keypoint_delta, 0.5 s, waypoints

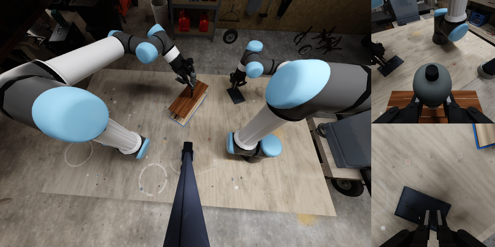R 356 730 592, -2 100 -9, -66 5 75, 10. L 33 557 479, 61 68 -40, -56 1 -83, 31. Camera 839, 0 93 37, 100 0 0

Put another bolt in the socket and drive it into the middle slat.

R538540469561491561565488564 L500499500511500517488501483
